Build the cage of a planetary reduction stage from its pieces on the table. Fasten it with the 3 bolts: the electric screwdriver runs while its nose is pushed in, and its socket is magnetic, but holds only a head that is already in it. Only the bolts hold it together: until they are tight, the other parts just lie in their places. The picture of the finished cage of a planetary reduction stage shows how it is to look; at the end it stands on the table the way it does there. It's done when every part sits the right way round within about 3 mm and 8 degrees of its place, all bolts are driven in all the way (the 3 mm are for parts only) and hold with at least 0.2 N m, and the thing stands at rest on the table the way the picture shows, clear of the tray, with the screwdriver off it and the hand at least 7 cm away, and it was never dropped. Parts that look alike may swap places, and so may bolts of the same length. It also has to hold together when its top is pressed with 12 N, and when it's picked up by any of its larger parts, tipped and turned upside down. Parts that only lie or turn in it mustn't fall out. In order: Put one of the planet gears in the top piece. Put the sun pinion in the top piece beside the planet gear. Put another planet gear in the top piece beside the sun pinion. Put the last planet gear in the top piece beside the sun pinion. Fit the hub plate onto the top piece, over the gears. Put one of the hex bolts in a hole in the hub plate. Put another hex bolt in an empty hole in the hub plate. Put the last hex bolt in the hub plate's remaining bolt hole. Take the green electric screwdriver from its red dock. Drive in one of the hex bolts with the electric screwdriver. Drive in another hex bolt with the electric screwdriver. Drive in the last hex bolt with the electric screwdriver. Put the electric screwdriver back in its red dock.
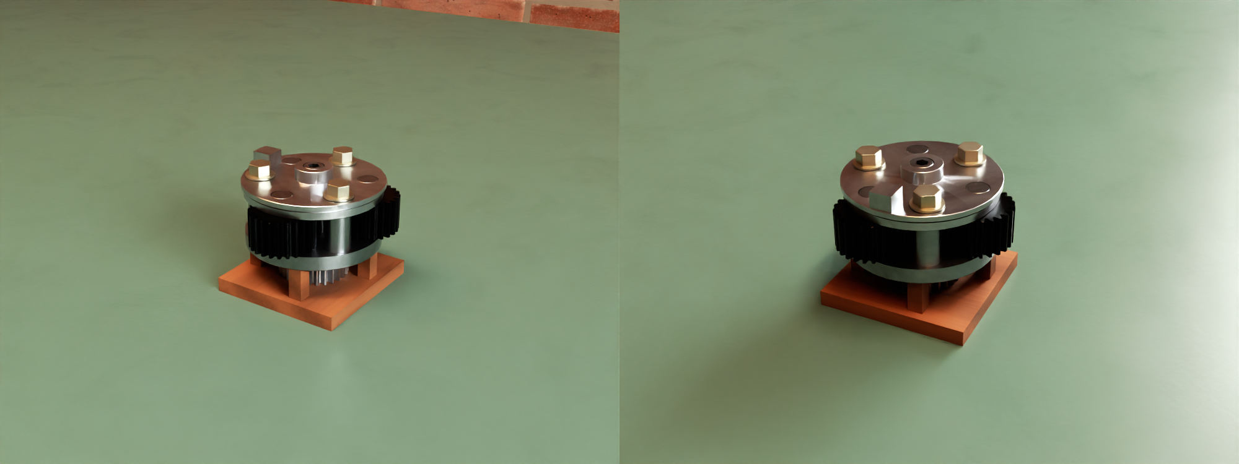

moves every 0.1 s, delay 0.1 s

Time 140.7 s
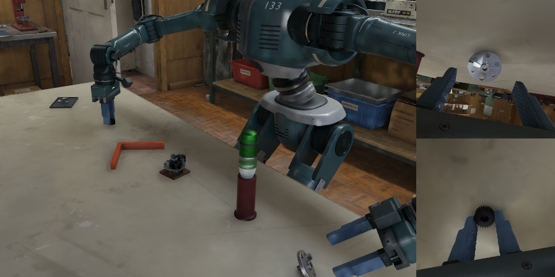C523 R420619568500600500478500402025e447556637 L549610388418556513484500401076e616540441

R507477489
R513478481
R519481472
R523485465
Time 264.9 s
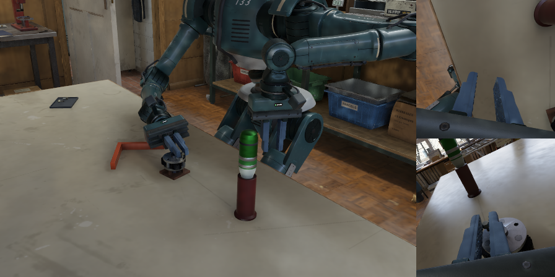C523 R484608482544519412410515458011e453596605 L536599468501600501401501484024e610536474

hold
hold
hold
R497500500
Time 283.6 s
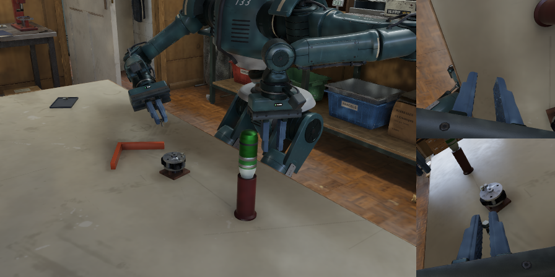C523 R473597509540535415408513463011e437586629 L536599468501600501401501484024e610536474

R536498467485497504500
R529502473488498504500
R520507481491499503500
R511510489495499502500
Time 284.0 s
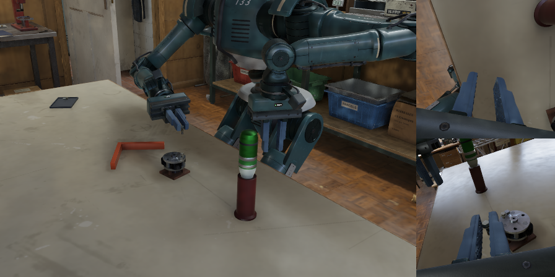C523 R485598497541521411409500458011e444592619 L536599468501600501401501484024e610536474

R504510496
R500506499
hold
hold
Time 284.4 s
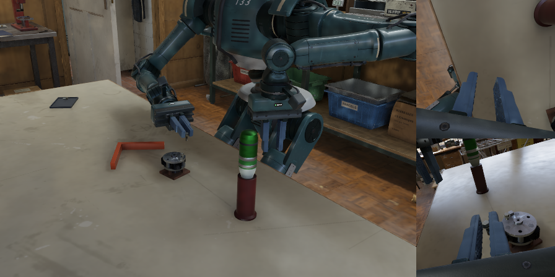C523 R486601496541520411409499457011e444593618 L536599468501600501401501484024e610536474

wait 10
R499500500
R497500497
R495500493
R491500487500500499500
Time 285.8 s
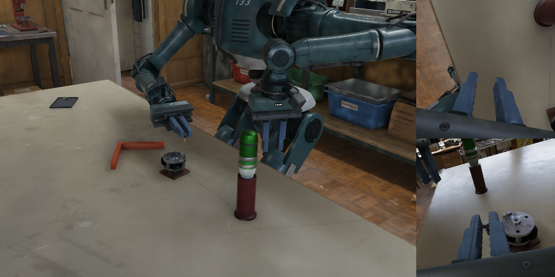C523 R485601495541520411409499458011e444591616 L536599468501600501401501484024e610536474

R487501481
R483501477
R481502475
R484504477
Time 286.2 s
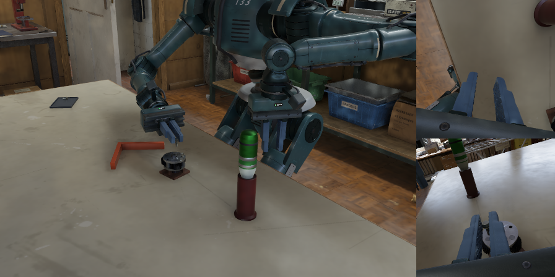C523 R478601486542520411409500457011e443589609 L536599468501600501401501484024e610536474

R490507482501500499500
R495508488
R498508493
R499506497
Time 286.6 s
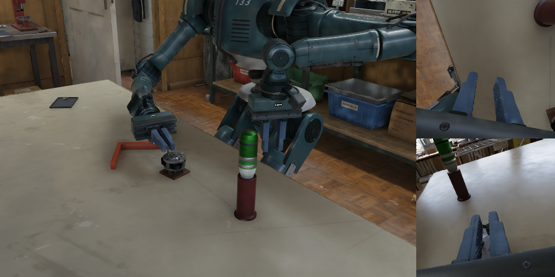C523 R475604480542520412410501457011e447590604 L536599468501600501401501484024e610536474

R500504499
hold
hold
hold
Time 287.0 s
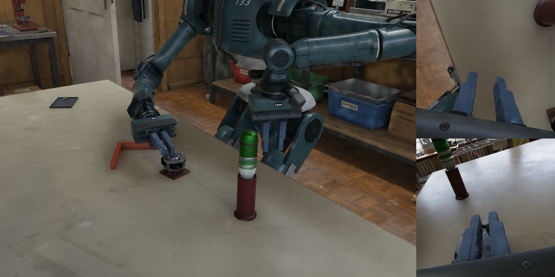C523 R475605480542520411410501457011e448591603 L536599468501600501401501484024e610536474

hold
R500500500
hold
R501501499
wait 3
R500501501
hold
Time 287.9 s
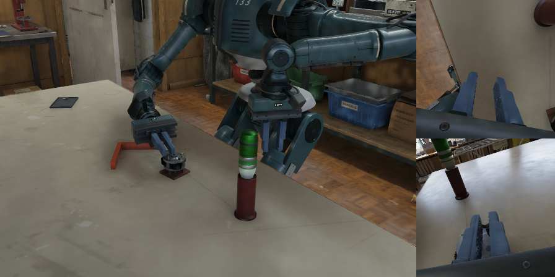C523 R475605479542520411410501457011e449591603 L536599468501600501401501484024e610536474

hold
R499501500
hold
hold
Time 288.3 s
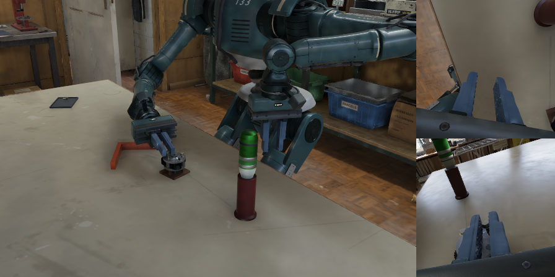C523 R475606480542520411410501457011e449592603 L536599468501600501401501484024e610536474

R500501499
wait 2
R501500500
R501501500
hold
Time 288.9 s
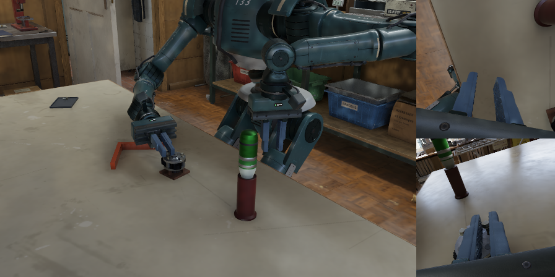C523 R475606479542520411409501458011e449592603 L536599468501600501401501484024e610536474

hold
R500500500
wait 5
R500501500
R500502500
R500504500
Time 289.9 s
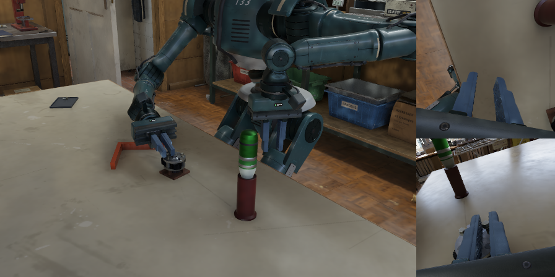C523 R475606479542520411410501457011e449592603 L536599468501600501401501484024e610536474

R500504500
R500504500
R500504500
R500504500
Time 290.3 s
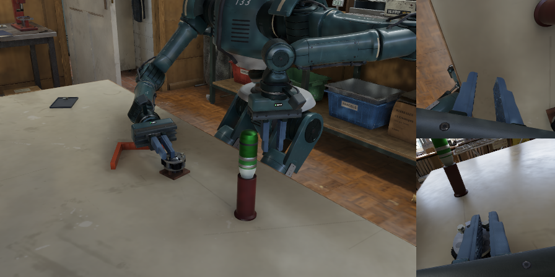C523 R475608479542520411410501457011e451593603 L536599468501600501401501484024e610536474

R500500500
hold
hold
hold
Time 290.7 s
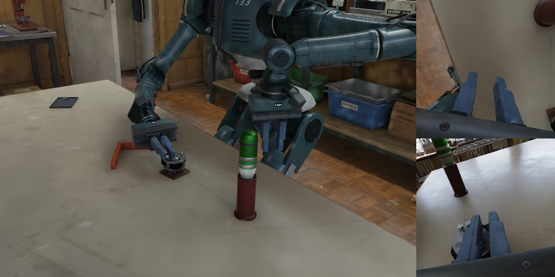C523 R475608479542520411410501457011e450593603 L536599468501600501401501484024e610536474

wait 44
R500500500500500500507
hold
hold
hold
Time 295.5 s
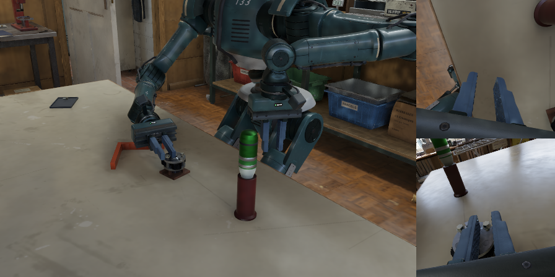C523 R475608479542520411409501458018e450593603 L536599468501600501401501484024e610536474

hold
R500500501
R499497503
R498494506
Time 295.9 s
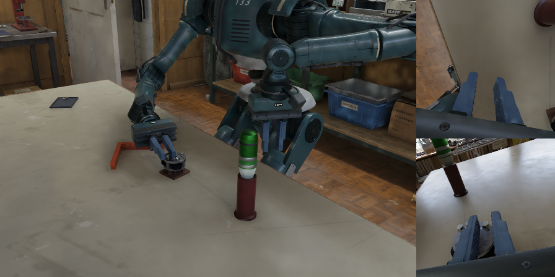C523 R475608479542520411409501458018e450593603 L536599468501600501401501484024e610536474

R495489510500500501500
R492486514
R488485520501500502500
R482488527503499505500
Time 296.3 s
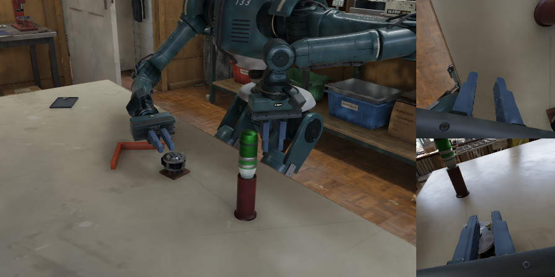C523 R473604484542521411409500457018e446590607 L536599468501600501401501484024e610536474

R476492533504498508512
R472496538506498510500
R469499542507497512500
R468501542507497512500
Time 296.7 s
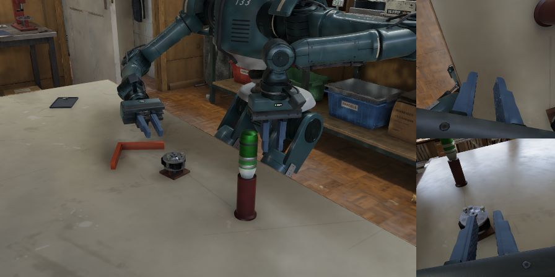C523 R462600500540532414411492456030e433580624 L536599468501600501401501484024e610536474

R467502543508496512500
R467502543508496512500
R467501543507495512500
R467502544508495512500
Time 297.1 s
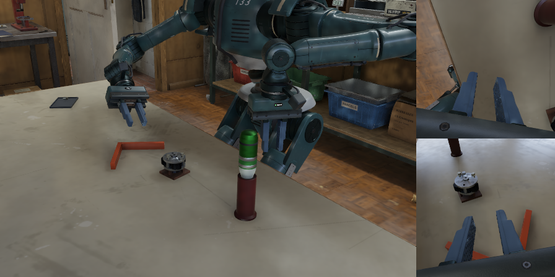C523 R449601518537549421415482450030e428571639 L536599468501600501401501484024e610536474

R466502544508495512500
R467502543508495511500
R466503544508494511500
R466503544508494511500
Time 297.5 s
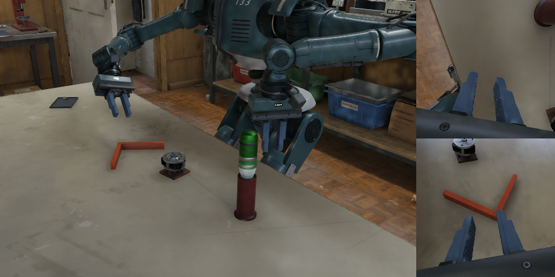C523 R435602538533564430423475441030e428564652 L536599468501600501401501484024e610536474

R467503544509494511500
R467502544509494511500
R467501543509493510500
R466501544509493510500e503483516
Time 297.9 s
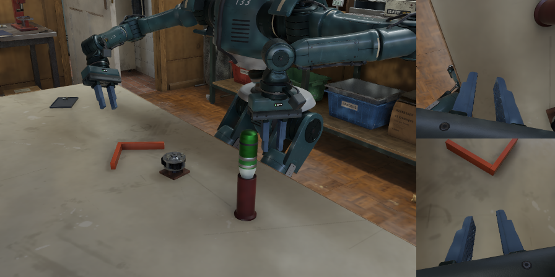C523 R421603557527576442433471431030e429557661 L536599468501600501401501484024e610536474

R466502544509493510500
R467502544509493509500
R467503544509493509500
R466503544509493509500
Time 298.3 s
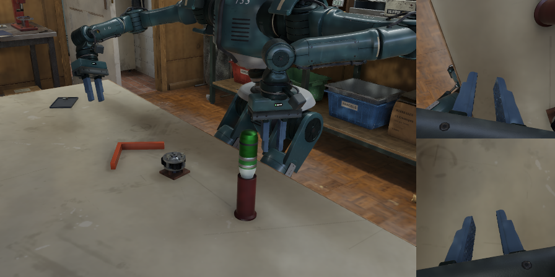C523 R409603574522586453444472422030e431553666 L536599468501600501401501484024e610536474

R466504544510492509500
R466505544510492508500
R466507544510492508500
R466509544510492508500
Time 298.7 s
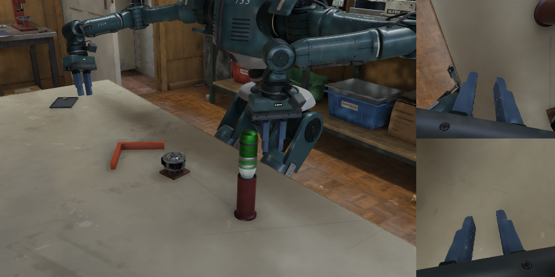C523 R393605595515594470458478412030e432549670 L536599468501600501401501484024e610536474

R466509544510492507500
R466509544510492507500
R466509544511492507500
R468509543511492507500
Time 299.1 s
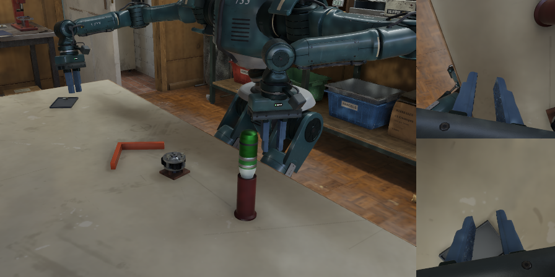C523 R380608612509598483469486406030e432549670 L536599468501600501401501484024e610536474

R471509539509493506500
R476510533508494504500
R483510523506496503500
R490509512503498502500
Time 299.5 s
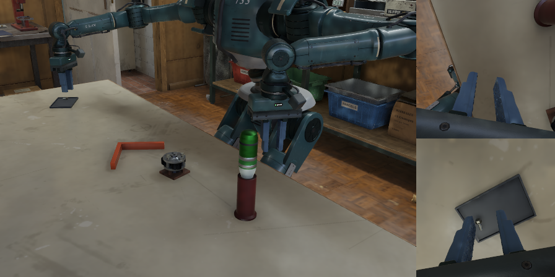C523 R368612629502600497480498402030e431549668 L536599468501600501401501484024e610536474

R496506505501499501500
R499503501
hold
hold
